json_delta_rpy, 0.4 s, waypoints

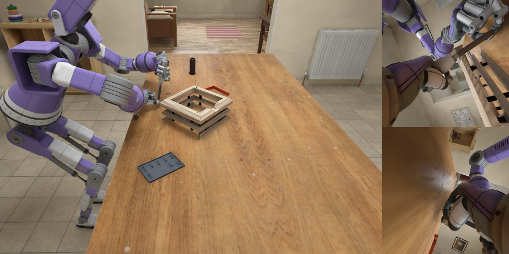R 464 97 14, 80 46 -39, -52 86 -4, 0, tips 17 39 107, 19 52 108, 7 45 63, -10 43 55. L 535 69 162, 70 -71 -10, 69 70 -18, 0, tips 35 -65 102, 20 -37 69, 6 -36 68, -9 -32 64. Base. Camera 604 -1086 638, 2 83 -56, 100 -2 1

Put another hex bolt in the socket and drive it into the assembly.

{"right": {"position": {"x": -0.4, "y": 0.0, "z": -0.7}, "rotation": {"roll": -0.1, "pitch": 0.0, "yaw": 0.0}, "thumb": {"thumb_x": 0.8, "thumb_y": 5.2, "thumb_z": -3.0}, "index": {"index_x": 0.6, "index_y": -4.6, "index_z": -3.4}, "ring": {"ring_x": 0.0, "ring_y": 0.0, "ring_z": -0.1}}, "left": {"position": {"x": 1.1, "y": 1.0, "z": 4.8}, "rotation": {"roll": 0.2, "pitch": 0.3, "yaw": 0.0}, "thumb": {"thumb_x": -2.1, "thumb_y": -4.4, "thumb_z": -2.7}, "index": {"index_x": 1.4, "index_y": -7.9, "index_z": -11.7}, "middle": {"middle_x": 0.3, "middle_y": -9.9, "middle_z": -11.1}, "ring": {"ring_x": -1.0, "ring_y": -10.8, "ring_z": -12.2}}}
